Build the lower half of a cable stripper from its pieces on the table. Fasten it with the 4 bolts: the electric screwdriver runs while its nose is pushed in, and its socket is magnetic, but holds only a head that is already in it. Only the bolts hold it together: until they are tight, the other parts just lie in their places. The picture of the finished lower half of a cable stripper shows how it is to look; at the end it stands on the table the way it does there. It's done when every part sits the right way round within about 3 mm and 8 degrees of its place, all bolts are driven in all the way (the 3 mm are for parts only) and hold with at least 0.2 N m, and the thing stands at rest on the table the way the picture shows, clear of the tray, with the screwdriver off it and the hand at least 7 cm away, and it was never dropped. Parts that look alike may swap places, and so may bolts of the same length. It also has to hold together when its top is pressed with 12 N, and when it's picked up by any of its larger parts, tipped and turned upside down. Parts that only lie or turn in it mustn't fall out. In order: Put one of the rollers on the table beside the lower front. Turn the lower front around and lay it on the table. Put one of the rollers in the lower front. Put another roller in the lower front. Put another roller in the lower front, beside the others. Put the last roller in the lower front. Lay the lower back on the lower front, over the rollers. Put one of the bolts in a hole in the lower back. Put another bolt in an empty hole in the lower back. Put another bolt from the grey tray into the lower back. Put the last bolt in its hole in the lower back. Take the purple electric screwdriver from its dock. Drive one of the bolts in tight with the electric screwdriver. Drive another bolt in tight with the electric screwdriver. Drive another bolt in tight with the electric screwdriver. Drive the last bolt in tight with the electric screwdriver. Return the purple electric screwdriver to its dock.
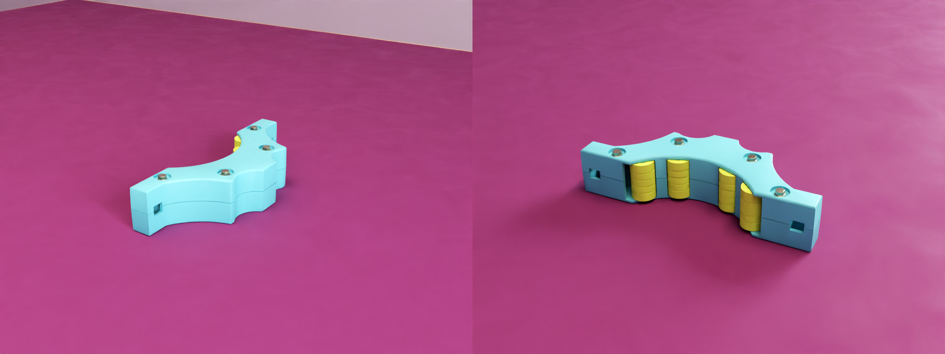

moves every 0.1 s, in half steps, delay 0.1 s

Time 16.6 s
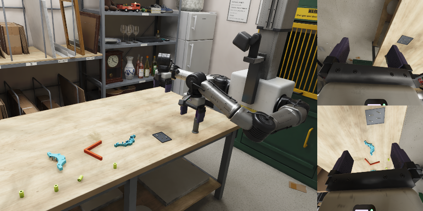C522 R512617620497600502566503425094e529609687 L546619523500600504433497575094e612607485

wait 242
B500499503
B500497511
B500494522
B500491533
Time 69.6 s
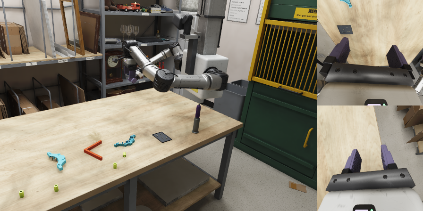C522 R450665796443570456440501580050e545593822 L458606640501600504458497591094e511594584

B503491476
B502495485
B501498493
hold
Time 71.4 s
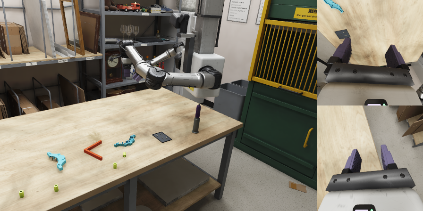C522 R457665809440570461446501584050e553593828 L453609649502600504476497597081e502594590

L498560433500554500460e533488434
L497560425500560500500e537490434
L498570423500564500500
L500576421500566500500
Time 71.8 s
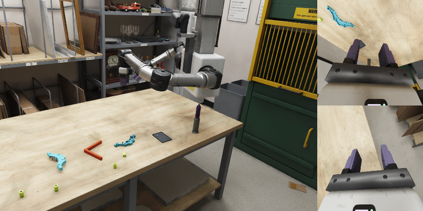C522 R457665809440570461446501584050e553593828 L453623635503600503518497598045e509591577

L498570421500568500500e533536450
L496572421500570500500
L494570425500572500500
L493570431500572500500
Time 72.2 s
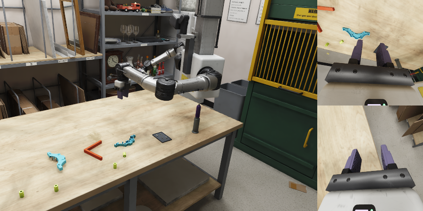C522 R457665809440570461446501584050e554594828 L454639618504600502564496577036e516600566

L491570432500572500500
L491570430500572500500
L493572429500572500500
L495572429500572502500
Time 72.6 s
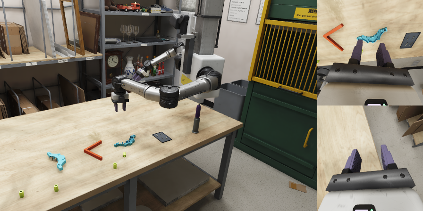C522 R457665809440570461446501584050e554593828 L453654602505600501594495533036e521608560

L496568433500572502500
L496566435498572500500
L494566435498572500500
L492566436500566502500
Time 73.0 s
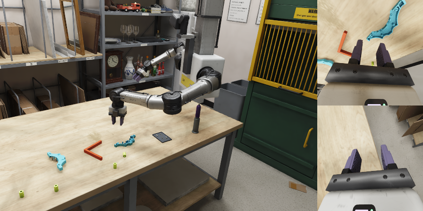C522 R457665809440570461446501584050e554593828 L453669587504600498598495479036e525615556

L495568445500556500500
L499566458500544500500
L498560471500530502500e501520506
L496548481500518502500
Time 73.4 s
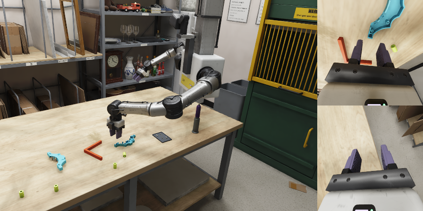C522 R457665809440570461446501584050e554593828 L452684575503600498583496444036e527622556

L497532494
L500520500
L500508500
hold
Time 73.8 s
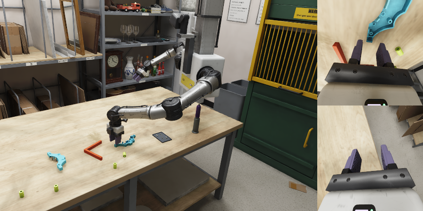C522 R457665809440570461446501584050e553593828 L451690573502600497580497440036e527625558

hold
hold
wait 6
L500502500
L498508500
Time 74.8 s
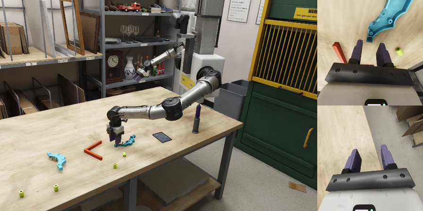C522 R457665809440570461446501584050e553593828 L451690573502600497580497440036e527625558

L498518500
L498526502
L496530501498500500500
L496528501
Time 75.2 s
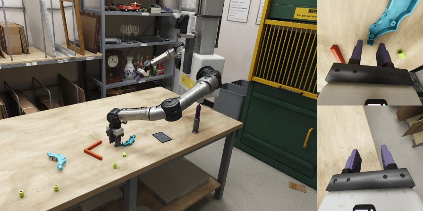C522 R457665809440570461446501584050e553593828 L451695573502600497580497440036e526626559

L498524502500500502489
L500516500
L502508500
L500504500
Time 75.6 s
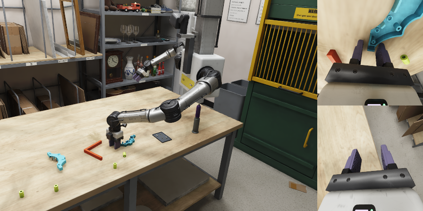C522 R457665809440570461446501584050e553593828 L450699573501600497580497440029e526629561

hold
hold
L500500500500500500475
hold
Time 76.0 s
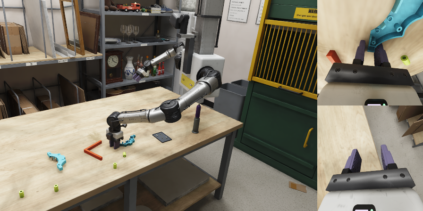C522 R457665809440570461446501584050e553593828 L450699573501600497580497440021e526629561

hold
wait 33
R500500498500500500490 L500498500
R502496486500496500500 L500492500
R504492468500490502500 L502482500
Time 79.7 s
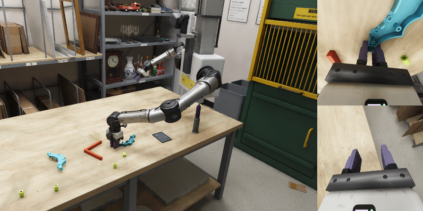C522 R457665809440570461446501584050e553593828 L450699573501600497580497440015e526629561

R505488446498484502500 L504468502
R508486424498480502500 L505460509500498498500
R506482406498474504500 L509456523502492496500
R507480396496470503500 L515458540507486495500e503478490
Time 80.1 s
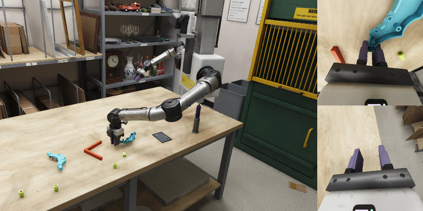C522 R459663798444569454437501578040e553592828 L451693574502600497580497440015e527627559

R510480390496468503500 L527470560509480493500
R514482389496468503500 L535478573511476491500
R514482391496468503500 L537486585513472492500
R512480393496468501500e462510499 L538486594515470492500
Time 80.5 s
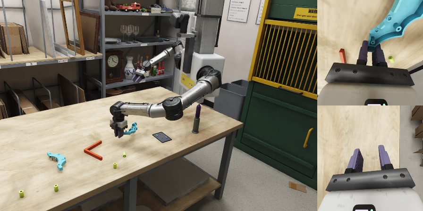C522 R462659776454566440421501561040e548591828 L456686586506600503588496452015e528624557

R512480393496468501500 L538486596517470494500
R514478391496468503500 L538484594517470494500
R518478391496468501500 L540480594517470494500e502508498
R519478396496468501500 L542478596517470496500
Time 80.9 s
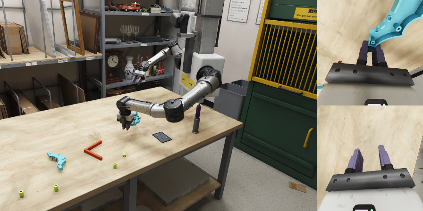C522 R465654753469563429409501541040e538593827 L465683607509598515596496473015e529627557

R519478398494468501500 L540478594516470498500
R517476397494468501500 L541480592516470498500
R517476397494468501500 L538480594516470498500
R515476397494468501500 L535478591516470500500
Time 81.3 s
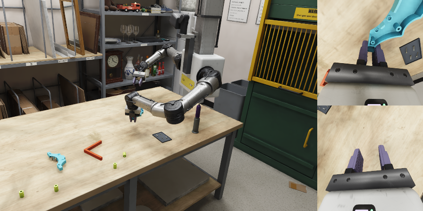C522 R469650731487561422402501518040e525598825 L474678628506596528600495495015e530629557

R515476397496468499500 L530482580516474500500
R515476397496470499500 L526488568514478500500
R517482399494472499500 L520492549510484501500
R516492405496474499500e414530445 L512496530506490501500
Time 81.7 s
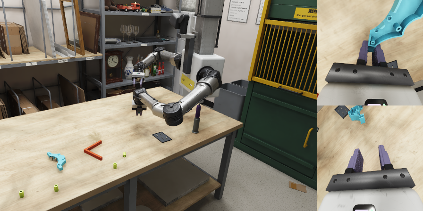C522 R473644710506558419400501494040e506606817 L480674646499592539599495514015e529634560

R514500419498482500500 L506498513
R510504437498488500500
R507508461498494500500
R505508478
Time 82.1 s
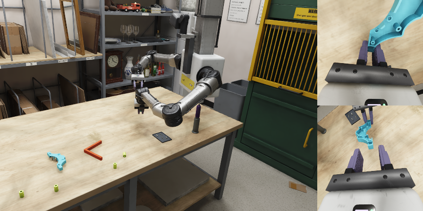C522 R475644692518556419402501479040e491612806 L482674650497591541598495519015e528635561

R501504490
hold
hold
hold
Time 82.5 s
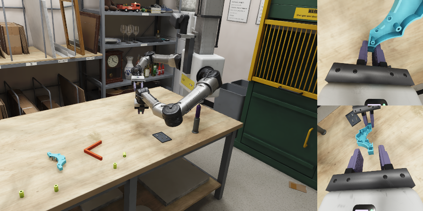C522 R476645689518556419402501478040e488613804 L482674650497591541598495518015e528635561

hold
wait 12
R502504496
R503506492
R504510486500500498500
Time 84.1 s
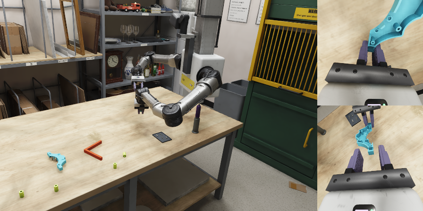C522 R476645689518556419402501479040e488613804 L482674650497591541598495518015e528635561

R503514480
R505514478498502498500
R504512482498502498485
R504508488500500500500
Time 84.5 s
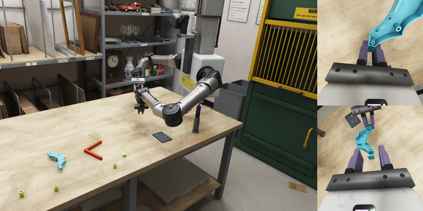C522 R477648685519555419402503479040e486615801 L482674650497591541598495518015e528635561

R501506492
hold
hold
R500500500500500500470
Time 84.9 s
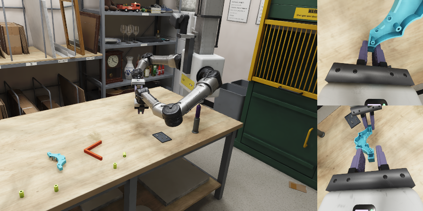C522 R477649683519555419402502479026e484616799 L482674650497591541598495518015e528635561

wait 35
L500500500500500500521
hold
hold
hold
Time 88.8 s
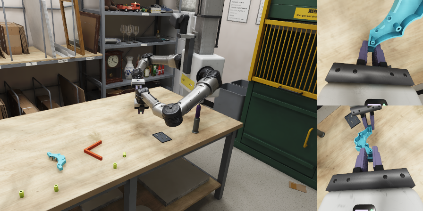C522 R477649683518555419402502479015e484616799 L482674650497591541598495518015e528635561

hold
hold
hold
hold
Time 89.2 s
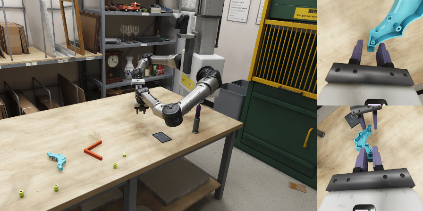C522 R477649683519555419402502479015e484616799 L482674650497591541598495518036e528635561

L500498500
R499498504 L501492496
R497494510 L503482490
R496488518 L504468482
R495476520 L505454478
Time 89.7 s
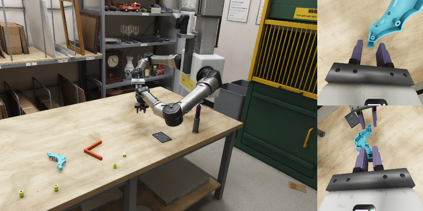C522 R477648685519555419402502479015e485616800 L483671648497591541598495518036e529634560

R496454516 L505434480e503458480
R496432512 L504418484
R497410508 L501406490
R499400506 L501402496
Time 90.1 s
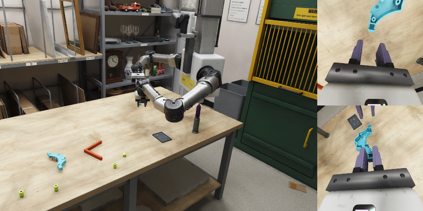C522 R476637688518555419402502479015e488611803 L484655644497591541598495518036e529626556

R501402504 L498398500500500500500
R502418500 L496402501
R502442498 L496410501
R502466498 L498424500e488452502
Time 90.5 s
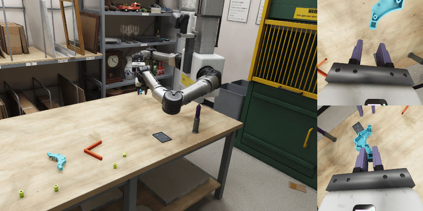C522 R476617689518556419402502479015e488605804 L483634644497591541598495518036e526615556

R500484500e498490500 L500446500
R500496500 L500468500
L500486500
hold
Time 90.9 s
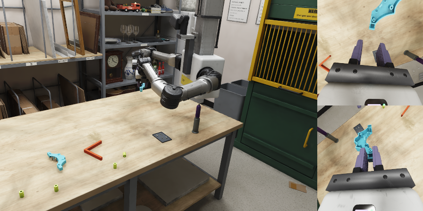C522 R477614689519555419402502479015e487603804 L483623644497591541598495519036e524607557

hold
hold
hold
B499503504
B496508512
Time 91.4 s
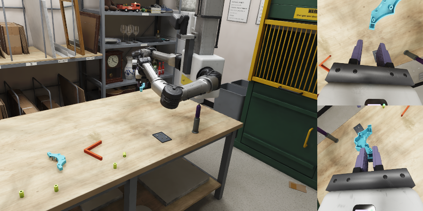C522 R477614689519555419402502479015e487603804 L483623644497591541598495519036e524607557

B494515521
L504500497 B492522530
B490529539
B488536548
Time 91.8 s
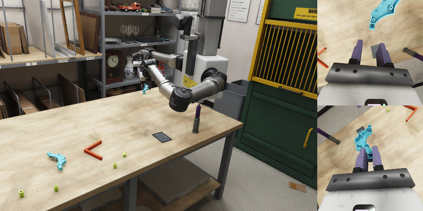C522 R481614675524555420404502472015e484603793 L491623631494591540597495526036e535607549

B487543555
B488549561
B489555566
B491560572
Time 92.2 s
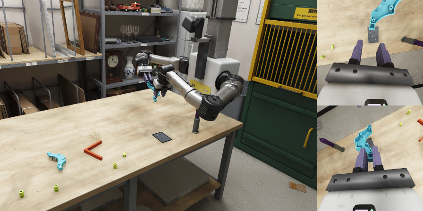C522 R496614642538555426410502456015e479603762 L514623601487591539591495542036e569607529

B494564576
B497568578
B501570580
B505570581
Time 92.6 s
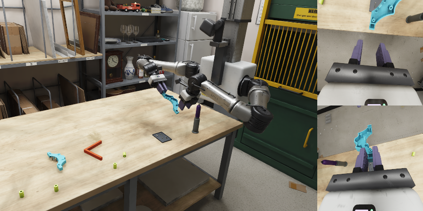C522 R522614598554555437423502436015e478603711 L548623561479591535579495562036e618607505

B510570581
B514567579
B517564576
B520559573
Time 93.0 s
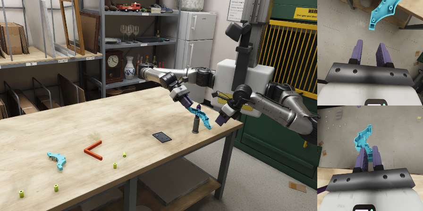C522 R555614552568555451441502420015e485603653 L589623523471591529561495579036e672607487

B521553568
B521547563
B521541556
B520534549
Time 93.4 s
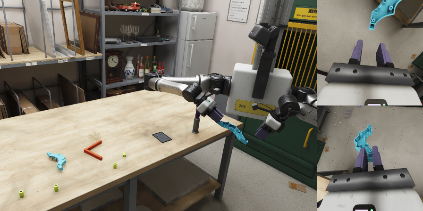C522 R585614519576555466458502409015e498603602 L625623498466591522544495589036e715607478

B518527542
B515521533
B511515524
B507509515
